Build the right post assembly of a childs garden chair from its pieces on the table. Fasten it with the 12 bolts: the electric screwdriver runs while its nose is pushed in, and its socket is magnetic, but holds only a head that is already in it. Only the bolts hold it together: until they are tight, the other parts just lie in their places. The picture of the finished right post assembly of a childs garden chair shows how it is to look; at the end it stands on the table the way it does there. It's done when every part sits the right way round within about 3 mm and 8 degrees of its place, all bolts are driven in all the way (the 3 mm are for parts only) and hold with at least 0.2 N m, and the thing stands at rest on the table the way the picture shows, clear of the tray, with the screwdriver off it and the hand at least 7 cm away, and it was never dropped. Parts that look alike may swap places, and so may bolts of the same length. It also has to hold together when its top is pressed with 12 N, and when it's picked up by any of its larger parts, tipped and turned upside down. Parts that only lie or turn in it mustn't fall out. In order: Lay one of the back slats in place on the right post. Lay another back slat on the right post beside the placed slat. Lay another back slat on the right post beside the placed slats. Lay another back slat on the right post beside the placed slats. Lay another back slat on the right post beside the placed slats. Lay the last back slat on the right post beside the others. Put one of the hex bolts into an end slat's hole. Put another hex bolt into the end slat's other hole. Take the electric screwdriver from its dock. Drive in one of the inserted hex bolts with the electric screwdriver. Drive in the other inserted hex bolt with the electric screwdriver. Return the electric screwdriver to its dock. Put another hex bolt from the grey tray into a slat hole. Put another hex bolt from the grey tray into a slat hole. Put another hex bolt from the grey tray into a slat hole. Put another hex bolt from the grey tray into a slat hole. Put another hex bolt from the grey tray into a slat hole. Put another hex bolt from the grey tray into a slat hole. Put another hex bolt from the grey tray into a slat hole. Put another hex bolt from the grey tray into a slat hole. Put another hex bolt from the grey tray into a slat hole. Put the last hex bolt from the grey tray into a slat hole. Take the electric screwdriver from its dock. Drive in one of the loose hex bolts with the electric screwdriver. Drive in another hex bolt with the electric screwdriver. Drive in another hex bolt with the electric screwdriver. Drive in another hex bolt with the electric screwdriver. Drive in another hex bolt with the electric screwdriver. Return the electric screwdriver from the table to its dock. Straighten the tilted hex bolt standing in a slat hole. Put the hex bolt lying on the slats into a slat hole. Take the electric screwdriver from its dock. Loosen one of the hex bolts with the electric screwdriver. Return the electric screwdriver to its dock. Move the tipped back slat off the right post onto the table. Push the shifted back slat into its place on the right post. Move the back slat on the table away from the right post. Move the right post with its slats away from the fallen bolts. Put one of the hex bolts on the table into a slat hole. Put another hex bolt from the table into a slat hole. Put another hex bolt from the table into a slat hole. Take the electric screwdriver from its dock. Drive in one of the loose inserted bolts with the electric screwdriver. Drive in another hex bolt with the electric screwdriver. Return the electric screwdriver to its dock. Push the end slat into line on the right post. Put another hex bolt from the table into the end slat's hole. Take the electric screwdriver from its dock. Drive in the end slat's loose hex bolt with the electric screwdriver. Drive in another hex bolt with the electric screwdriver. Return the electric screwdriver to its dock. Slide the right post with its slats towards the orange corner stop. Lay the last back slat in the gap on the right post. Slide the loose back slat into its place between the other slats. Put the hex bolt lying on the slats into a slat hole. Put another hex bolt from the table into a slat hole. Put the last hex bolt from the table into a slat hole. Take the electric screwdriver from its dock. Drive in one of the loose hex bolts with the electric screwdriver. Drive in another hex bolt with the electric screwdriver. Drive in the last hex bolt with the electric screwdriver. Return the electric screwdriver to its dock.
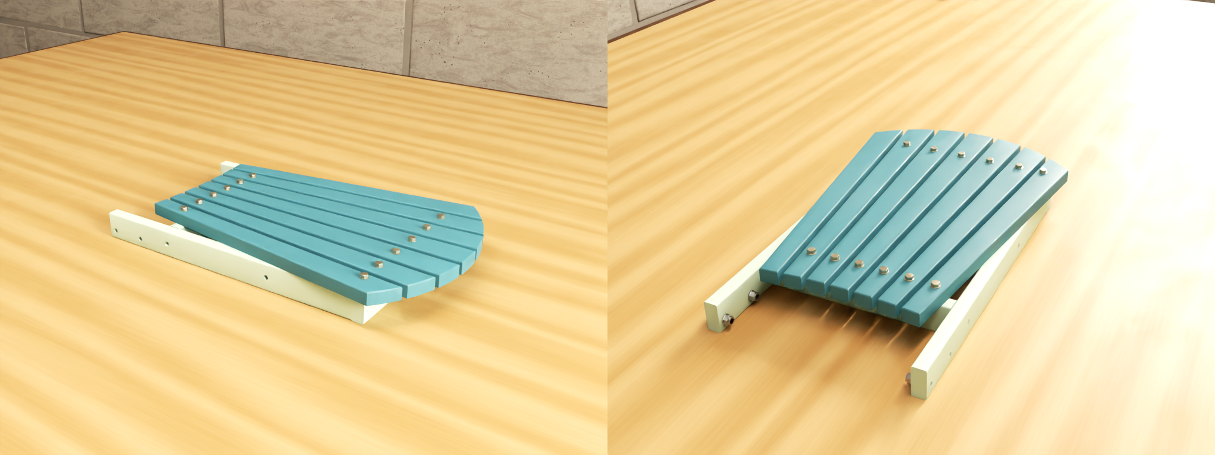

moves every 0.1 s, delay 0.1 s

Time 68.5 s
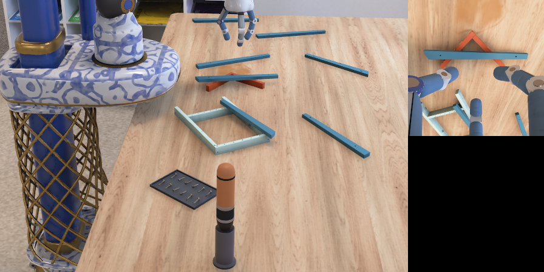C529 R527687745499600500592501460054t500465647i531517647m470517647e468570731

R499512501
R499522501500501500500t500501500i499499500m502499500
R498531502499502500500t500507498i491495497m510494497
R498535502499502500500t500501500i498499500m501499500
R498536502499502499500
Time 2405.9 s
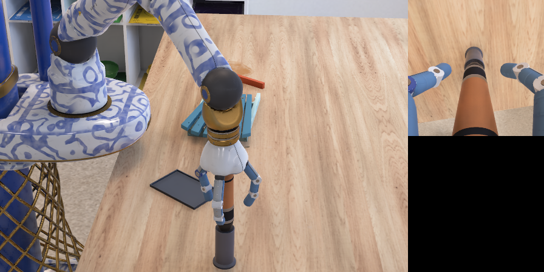C529 R511691525504600503572500430075t500454647i539523646m460523646e467594584

R500492500
R500482500
R500473500
R500468500
R500465500
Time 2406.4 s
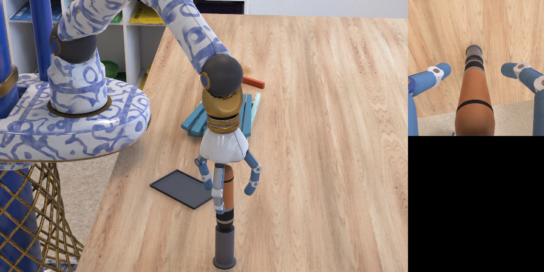C529 R511683525504600503572499430076t500454647i540523646m460523646e466592586

R500463500
R500465500
R500469500
R500473501
R500476501
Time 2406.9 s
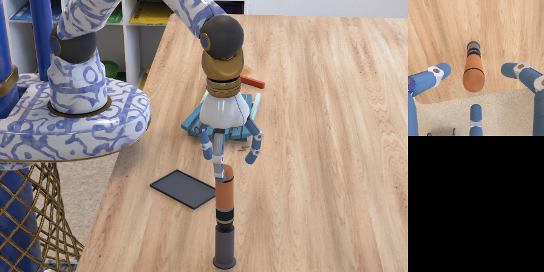C529 R511664525504600503572499430076t500454647i540523646m460523646e463587589

R500481501
R500485500
R500490500
hold
hold
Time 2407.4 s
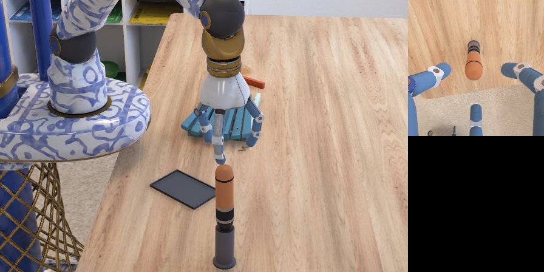C529 R511657525504600503572500430076t500454647i540523646m460523646e462586590

hold
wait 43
R500500502t500497500i503501500m498501500
R501502510500497500500t500491500i507504500m493504500
R502503520500494500500t500488500i510506500m490506500
R503504531500490500500t500491500
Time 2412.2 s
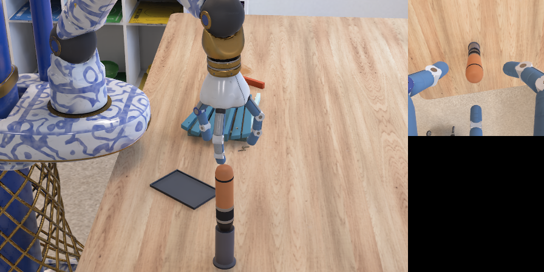C529 R511658527504600503574500432086t500448647i544525647m456525647e462585591

R503506539499488500500
R504507546499486500500
R504507551499484500500
R505507553500483501500
R505508554500483501500
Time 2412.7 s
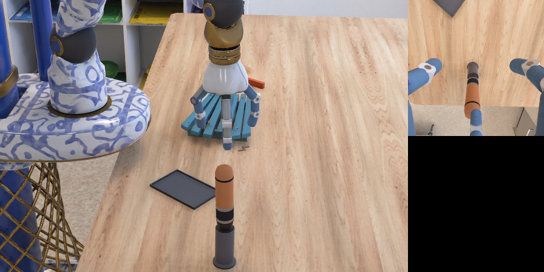C529 R512661550504600502588498452099t500442647i550529646m450529646e456575604

R505508554500483500500
R504508554500484500500
R505508554500483501500
R506508553500483501500
R505508553500483500500
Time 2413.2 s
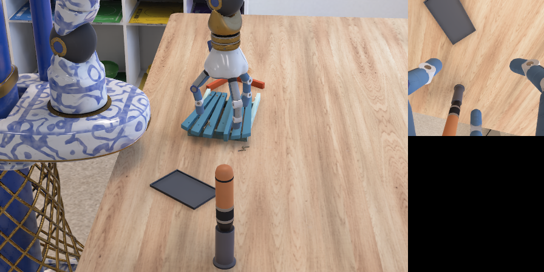C529 R513666578502600501598498481099t500442647i550529646m450529646e450569616

R504507553500484500500
R504507553500483501500
R505508554500483501500
R505508554500483500500
R504508554500483500500
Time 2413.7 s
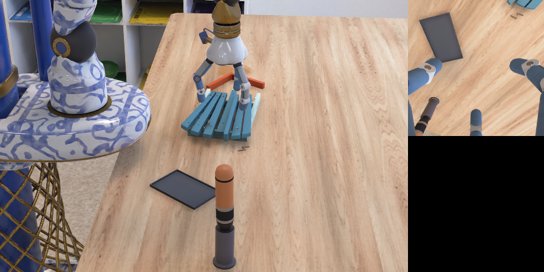C529 R514670609502600500599498515099t500442647i550529646m450529646e445566626

R504509554501483501500
R506510554501483501500
R507513553500484500500
R508515552500484500500
R510517550500483500500
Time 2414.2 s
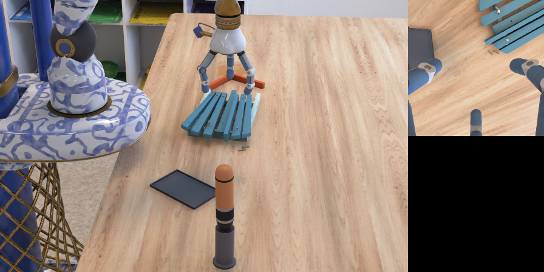C529 R516676635501600500591500541099t500442647i550529646m450529646e447566630

R511518548501483500500
R510518545501485500500
R509517541500486500500
R508516538500487500500
R508514534500488500500
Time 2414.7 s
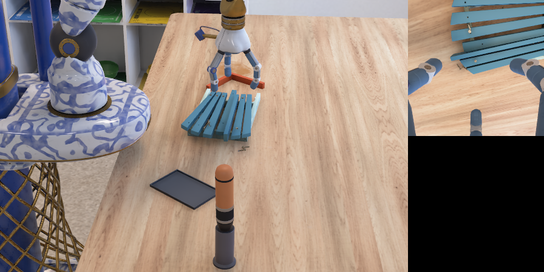C529 R520686661500600499575501566100t500442647i550529646m450529646e461572636

R506512529501490500500
R505510525501492500500
R504508520500493499500
R504506515500495499500
R502503509
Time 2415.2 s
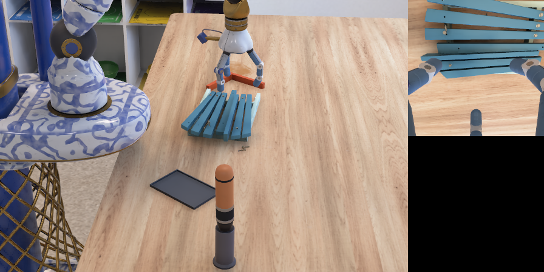C529 R522690672500600499565501576099t500442647i550529646m450529646e467575640

R501500503501499500500
hold
hold
hold
hold
hold
hold
hold
R500500500
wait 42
Rt500503500i499499500m501499500
R498506496t500506500i496497500m505497500
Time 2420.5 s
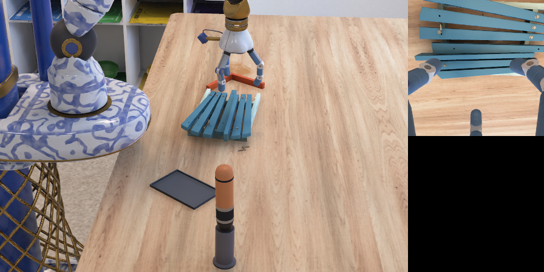C529 R522691674500600500564500577099t500442647i550529646m450529646e468576641

R495514491t500507500i495497500m506497500
R492522487499500499500t500510500i491495500m509495500
R490527485t500501500i495497500m505497500
R490529487500499499500t500510499i485491498m515491498
R493528489t500518497i476486495m523486495
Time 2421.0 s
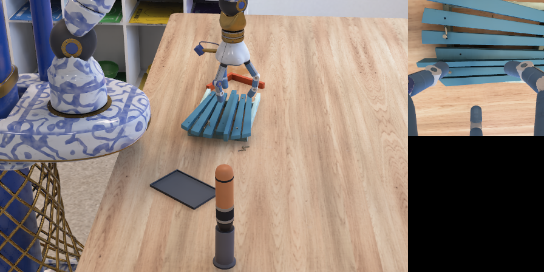C529 R519699669500600499564500577081t500452647i542524646m458524646e470578641

R495525492t500521496i476486493m524486493
R498521496t500523493i474485490m526485490
R499517498t500517496i483491494m517490494
R500513499t500514497i487493496m513492496
R499508500t500489506i517510509m483510509
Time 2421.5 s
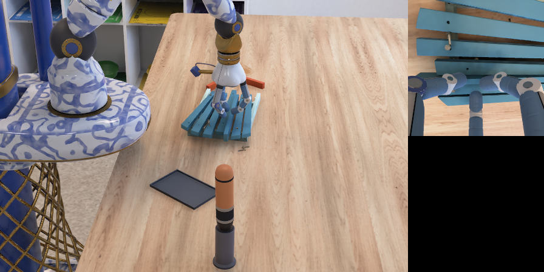C529 R517712666501600500563500578012t500480640i510505637m491505637e476582641

Rm480512510
hold
Rt500496500
hold
Rt500499500
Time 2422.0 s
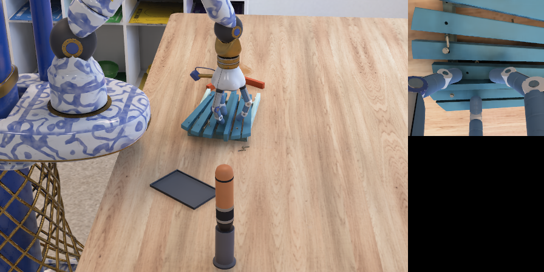C529 R517714666501600500563500578044t500470646i526515646m474515647e478583642

hold
R500501500
hold
R500501500
R500501499
R500502499
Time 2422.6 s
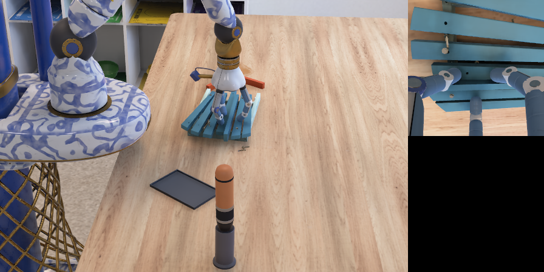C529 R517714666501600500563500578045t500469646i526515646m473515647e478584642

R500502500
hold
R500500500
hold
hold
Ri501501501
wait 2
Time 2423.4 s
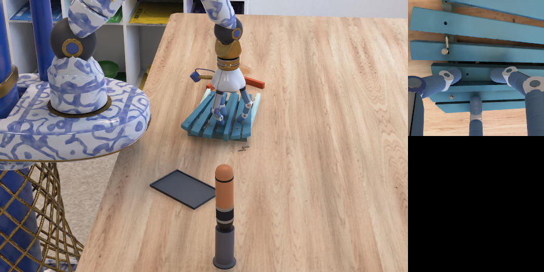C529 R517715665501600500563500578045t500469646i527515646m473515647e478584642

hold
hold
hold
hold
hold
hold
hold
hold
Ri502501501
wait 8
Ri502502500
hold
hold
hold
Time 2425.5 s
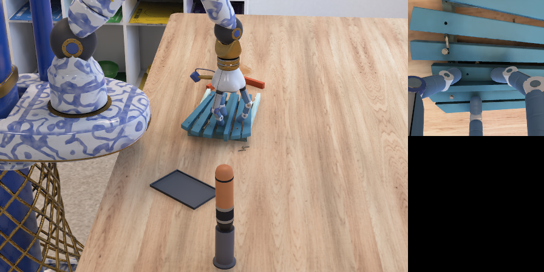C529 R517715665501600500563500578046t500469646i527516646m473515647e478584642

hold
hold
Ri501501501
hold
Ri501500501
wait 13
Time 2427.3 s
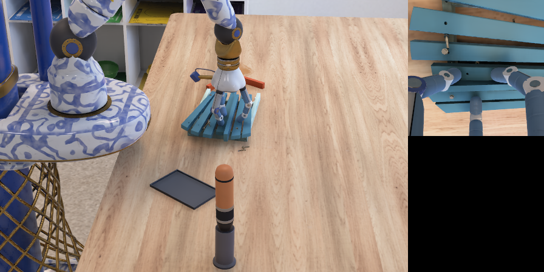C529 R517715666501600500563500578046t500469646i527516646m473515647e478584642

Ri500499500
hold
R500501500
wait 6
Rt500502500i498499500m503499500
Rt500508500i493496500m507496500
Rt500511500i490494500m511494500
Rt500511500i490494500m511494500
Rt500511500i490494500m510494500
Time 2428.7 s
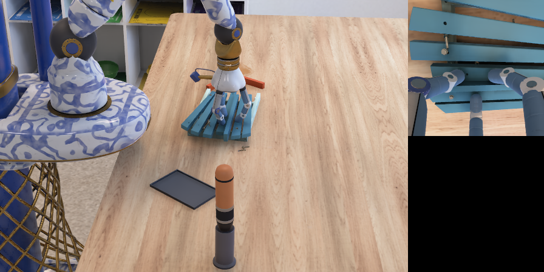C529 R517715666501600500563500578033t500476646i522513647m479512647e478584642

Rt500502499i497498498m504498498
Rt500502499i496498498m505497497
Rt500503499i496498498m506496497
Rm505497498
hold
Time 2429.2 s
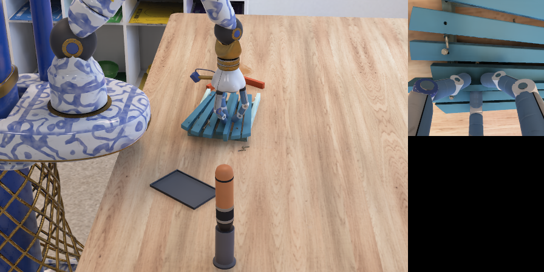C529 R517715665501600500563500578016t500484646i514507645m486508646e478584642

Rm505497498
hold
R500499500i498500500
R500498500m505496498
R500497500
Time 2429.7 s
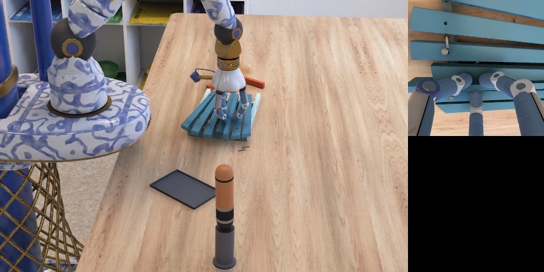C529 R517715665501600500563500578014t500485646i513506645m486508647e478584642

R499496500
R499495499
R500494499i497500499
R500492500
R500490501
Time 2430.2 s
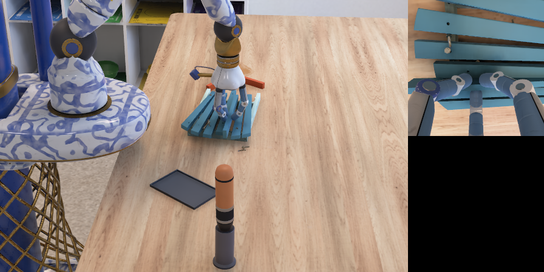C529 R517713665501600500563500578014t500485646i513506646m486508647e477583642

R500489500
R500489499
R500489499
R500490500i499501500
R500492500t500503499m504496498
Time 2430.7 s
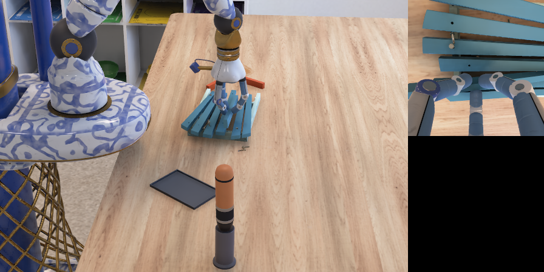C529 R517707665501600500563500578013t500485646i511506645m486508647e473579640

R501495500
hold
R500499500i500500499
Rm505495497
hold
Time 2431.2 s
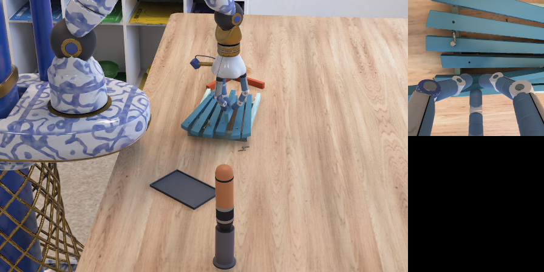C529 R517705665501600500563500578013t500486646i511507645m486508647e472579640

hold
Ri500500501
Rm505496498
Ri499499500m505497498
hold
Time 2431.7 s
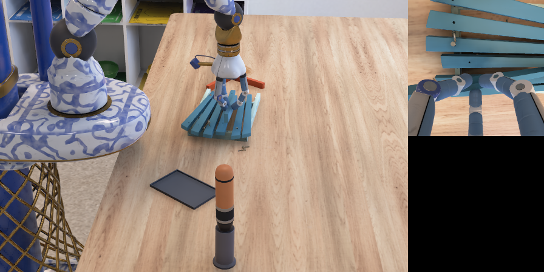C529 R517705665501600500563500578013t500486646i512507645m486507647e472579640

Rm505497497
hold
hold
hold
hold
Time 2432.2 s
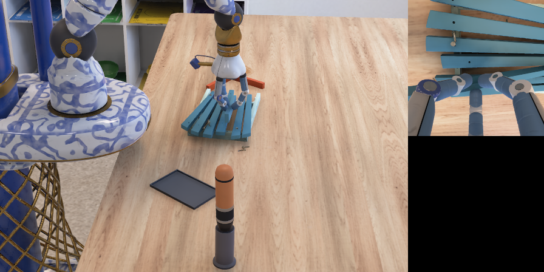C529 R517705665501600500563500578012t500486646i511506645m487507647e472579640

Rm504497498
Ri498500500m503498499
hold
Rm502500500
Rt500501500
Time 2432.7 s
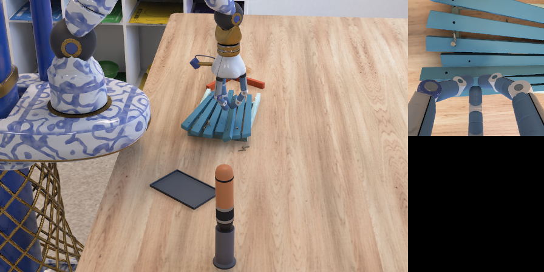C529 R517705665501600500563500578005t500488645i509506645m492504644e472579640

Rm501500500
Rt500501500i499499500
Rt500501500m501499500
Rt500498501i502501502m496502502
hold
Rt500498501
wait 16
R500502500
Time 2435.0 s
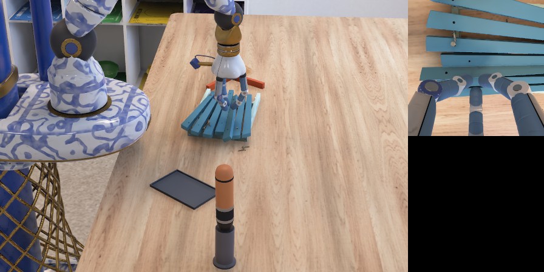C529 R517705665501600500563500578010t500487646i511506647m489506646e472579640

R500500500
hold
hold
hold
hold
hold
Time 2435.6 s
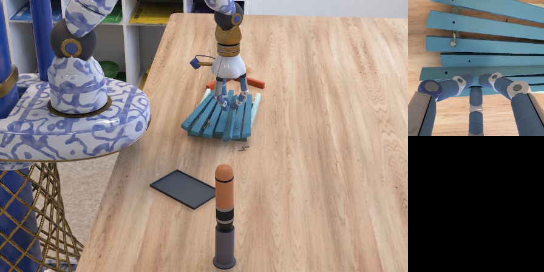C529 R517705665501600500563500578010t500487646i511506647m489506646e472579640

hold
R500501500t500498500i503502500m498501500
R500515500t500492500i507504500m493504500
R500529501t500498500i502501500m498501500
R500525501t500495500i505503500m495503500
R499511500t500491500i508505500m492505500
R499501500t500487500i512507500m488507500
